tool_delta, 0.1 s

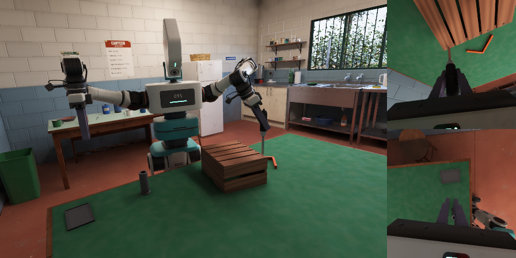R -431 228 813, 0 100 0, -32 0 95, 14. L 318 272 978, 50 87 3, -6 0 100, 31. Base. Camera 555, -1 26 96, 100 5 0

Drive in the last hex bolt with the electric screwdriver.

R500500500 L501500501500500500469
